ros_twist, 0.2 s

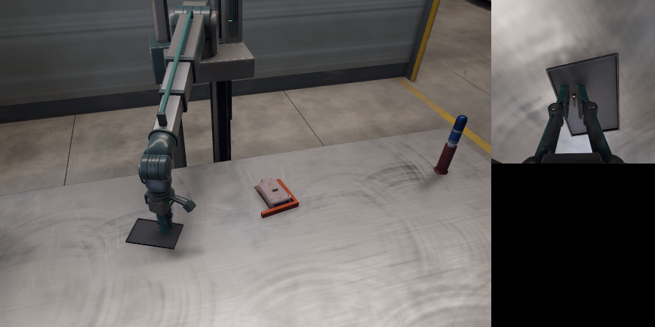R 737 -220 18, 0 1 -100, 82 -58 0, 11. Base. Camera 1572 -205 888, -76 21 -62, 26 97 1

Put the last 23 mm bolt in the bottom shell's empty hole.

twist: {linear: {x: 0.000, y: 0.000, z: 0.000}, angular: {x: 0.00, y: 0.00, z: 0.00}}
gripper: {position: 0.000}
cmd_vel: {linear: {x: 0.000, y: 0.000}, angular: {z: 0.00}}
